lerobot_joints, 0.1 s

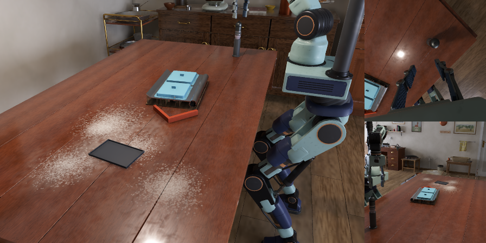R joints 34 42 -35 64 23 80 -29, 390 -474 262, -1 0 -100, -60 -80 1, 62. Torso joints 306. Base. Camera 100 1266 554, 30 -82 -49, -94 -34 0
{"j1.pos": 33.9, "j2.pos": 41.8, "j3.pos": -34.9, "j4.pos": 64.4, "j5.pos": 22.5, "j6.pos": 80.3, "j7.pos": -28.6, "grip.pos": 45, "t1.pos": 306.3, "forward.pos": 0.0, "left.pos": 0.0, "turn_left.pos": 0.0}

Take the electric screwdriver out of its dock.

{"j1.pos": 33.8, "j2.pos": 41.7, "j3.pos": -34.9, "j4.pos": 64.5, "j5.pos": 22.5, "j6.pos": 80.3, "j7.pos": -28.5, "grip.pos": 45, "t1.pos": 306.3, "forward.pos": 0.0, "left.pos": -24.4, "turn_left.pos": 0.0}
